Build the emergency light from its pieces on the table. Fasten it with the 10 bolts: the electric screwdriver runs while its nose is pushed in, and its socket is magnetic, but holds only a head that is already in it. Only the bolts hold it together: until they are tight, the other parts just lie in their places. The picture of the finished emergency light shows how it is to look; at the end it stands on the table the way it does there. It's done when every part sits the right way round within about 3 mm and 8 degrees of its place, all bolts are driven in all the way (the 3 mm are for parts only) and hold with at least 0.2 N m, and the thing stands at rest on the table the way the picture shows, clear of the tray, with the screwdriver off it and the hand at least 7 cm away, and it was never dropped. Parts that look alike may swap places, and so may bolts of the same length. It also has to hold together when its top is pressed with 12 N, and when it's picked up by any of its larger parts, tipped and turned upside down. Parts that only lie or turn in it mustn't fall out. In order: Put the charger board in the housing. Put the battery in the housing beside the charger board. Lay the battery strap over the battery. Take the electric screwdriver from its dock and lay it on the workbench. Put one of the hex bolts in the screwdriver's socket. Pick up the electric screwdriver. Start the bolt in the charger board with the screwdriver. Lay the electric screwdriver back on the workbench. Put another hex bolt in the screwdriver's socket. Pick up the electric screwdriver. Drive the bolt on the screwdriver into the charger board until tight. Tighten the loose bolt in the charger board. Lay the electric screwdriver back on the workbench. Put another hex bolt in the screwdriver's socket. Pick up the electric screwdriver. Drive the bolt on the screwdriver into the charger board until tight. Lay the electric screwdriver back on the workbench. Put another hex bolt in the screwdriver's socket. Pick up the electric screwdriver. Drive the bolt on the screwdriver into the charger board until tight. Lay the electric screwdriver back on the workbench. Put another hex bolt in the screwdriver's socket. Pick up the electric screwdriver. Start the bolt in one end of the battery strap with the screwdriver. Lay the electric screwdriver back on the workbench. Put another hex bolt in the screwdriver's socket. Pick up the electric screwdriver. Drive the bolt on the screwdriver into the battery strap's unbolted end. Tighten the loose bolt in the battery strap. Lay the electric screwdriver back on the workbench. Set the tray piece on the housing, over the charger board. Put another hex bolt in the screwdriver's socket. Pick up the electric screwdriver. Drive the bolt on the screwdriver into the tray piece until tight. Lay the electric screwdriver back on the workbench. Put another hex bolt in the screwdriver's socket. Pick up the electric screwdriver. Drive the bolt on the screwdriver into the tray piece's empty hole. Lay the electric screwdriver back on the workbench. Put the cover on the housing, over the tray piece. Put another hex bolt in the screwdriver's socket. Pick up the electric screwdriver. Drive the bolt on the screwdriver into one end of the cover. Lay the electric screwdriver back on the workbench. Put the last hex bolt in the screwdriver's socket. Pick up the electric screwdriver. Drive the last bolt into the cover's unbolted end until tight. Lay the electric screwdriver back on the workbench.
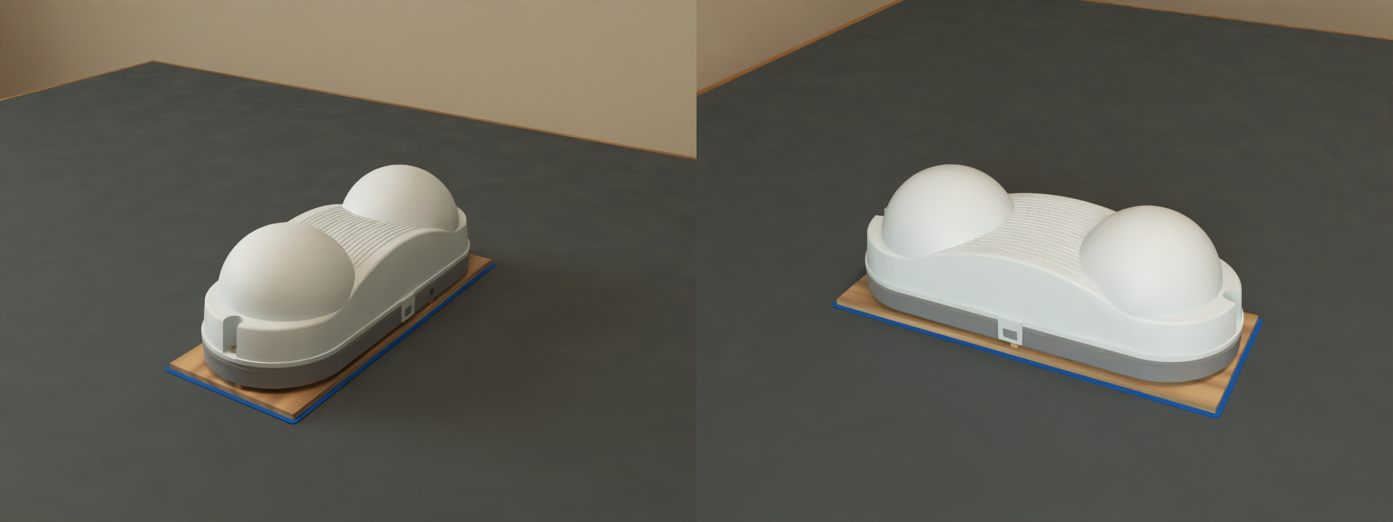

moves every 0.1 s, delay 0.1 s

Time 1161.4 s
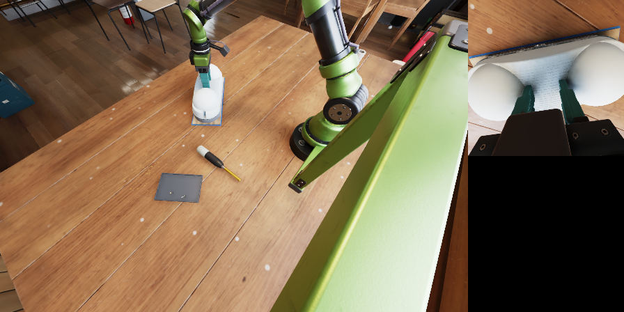C562 R471612399500600500503500600042e533522365

hold
R500503501500500500506
hold
R500504501501500499514
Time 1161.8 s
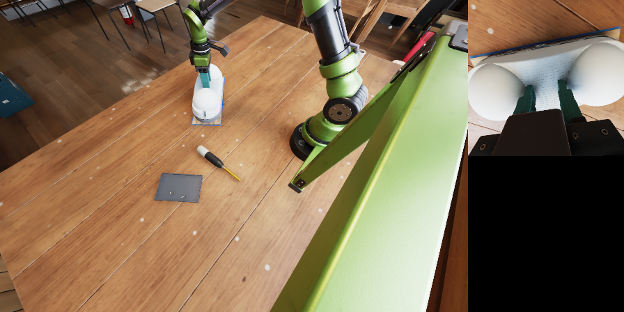C562 R471612398500600500502500600038e533521365

hold
hold
hold
R500503501500500500490
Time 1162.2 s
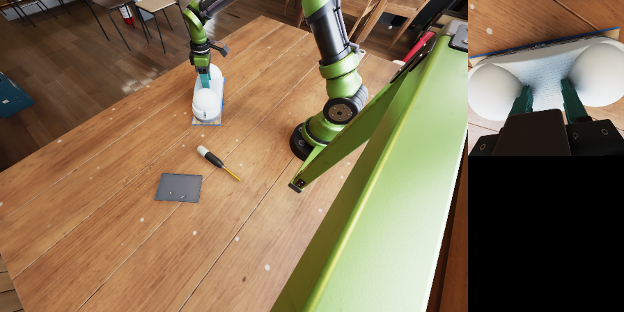C562 R471612399500600500502500600047e533522365

hold
hold
hold
hold
